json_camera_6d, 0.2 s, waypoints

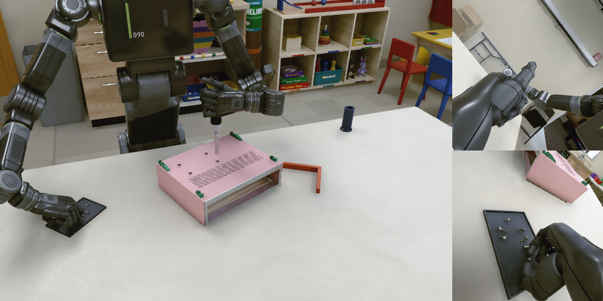R -455 215 1169, 7 80 60, 95 -24 21, 4, tips 17 34 106, 18 61 108, 6 44 74, -10 41 66, -22 39 59. L -78 -179 1189, -88 -32 36, 47 -37 80, 0, tips 66 -94 80, 21 -44 79, 5 -38 74, -11 -35 72, -29 -49 78. Base. Camera 792, 0 -85 -52
{"right": {"position": [-0.455, 0.215, 1.169], "rotation": [-0.306, -0.551, 0.777, 0.949, -0.238, 0.206], "gripper": 0.004, "thumb": [0.017, 0.034, 0.106], "index": [0.018, 0.061, 0.108], "middle": [0.006, 0.044, 0.074], "ring": [-0.010, 0.041, 0.066], "little": [-0.022, 0.039, 0.059]}, "left": {"position": [-0.078, -0.179, 1.189], "rotation": [0.121, -0.874, -0.470, 0.467, -0.368, 0.804], "gripper": 0.000, "thumb": [0.066, -0.094, 0.080], "index": [0.021, -0.044, 0.079], "middle": [0.005, -0.038, 0.074], "ring": [-0.011, -0.035, 0.072], "little": [-0.029, -0.049, 0.078]}, "base": [0.000, 0.000, 0.000]}

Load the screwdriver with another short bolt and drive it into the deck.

{"right": {"position": [-0.455, 0.215, 1.170], "rotation": [-0.307, -0.551, 0.776, 0.949, -0.239, 0.206], "gripper": 0.000, "thumb": [0.017, 0.038, 0.107], "index": [0.018, 0.056, 0.108], "middle": [0.006, 0.044, 0.074], "ring": [-0.010, 0.041, 0.066], "little": [-0.021, 0.039, 0.059]}, "left": {"position": [-0.078, -0.179, 1.189], "rotation": [0.117, -0.876, -0.468, 0.468, -0.367, 0.804], "gripper": 0.000, "thumb": [0.064, -0.096, 0.080], "index": [0.022, -0.045, 0.076], "middle": [0.005, -0.038, 0.070], "ring": [-0.011, -0.036, 0.069], "little": [-0.029, -0.049, 0.077]}, "base": [0.000, 0.000, 0.000]}
